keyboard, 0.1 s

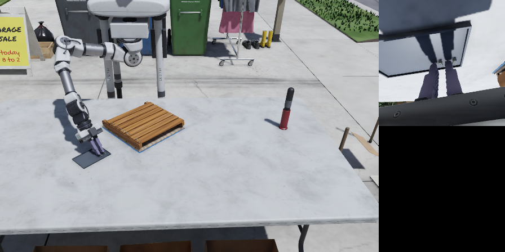R -395 944 1224, 46 82 -34, 59 0 81, 13. Base. Camera 1727, 1 54 84, 100 -2 0

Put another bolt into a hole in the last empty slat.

> f2
